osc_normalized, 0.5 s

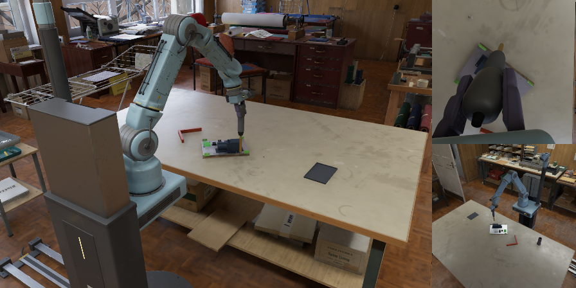R 532 -145 998, -2 -25 -97, -100 3 1, 34. Base. Camera -697 -812 1543, 75 49 -44, 53 -85 -2

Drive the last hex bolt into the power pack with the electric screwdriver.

[0.378, -0.421, -0.129, -0.009, 0.000, 0.434, 0.45, 0.000, 0.000, 0.000]
